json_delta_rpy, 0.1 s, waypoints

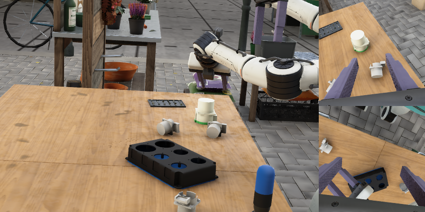R 322 -112 1131, 5 24 -97, -24 95 22, 128. L 461 -191 964, -23 -76 -61, -96 29 0, 60. Base. Camera 690 1506 1363, -3 -96 -27, -100 1 6

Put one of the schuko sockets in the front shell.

{"right": {"position": {"x": 22.6, "y": -11.4, "z": -4.7}, "rotation": {"roll": 8.2, "pitch": -5.3, "yaw": 8.4}, "grip": 0.69}, "left": {"position": {"x": -0.1, "y": 0.8, "z": -67.8}, "rotation": {"roll": 0.0, "pitch": -0.3, "yaw": -0.3}}}
